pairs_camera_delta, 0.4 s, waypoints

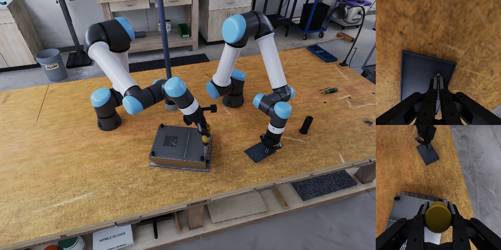R 84 23 1044, 49 61 62, 5 69 -72, 36. L 438 132 1260, -1 74 67, 71 48 -52, 2. Camera 999, -2 -73 -69

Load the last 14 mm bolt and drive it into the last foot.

R: position x=-1 y=-13 z=-12 rotation rx=-0.2 ry=+0.1 rz=-0.1 grip=-10 | L: position x=+0 y=+0 z=+0 rotation rx=+0.1 ry=-0.2 rz=-0.2 grip=-1
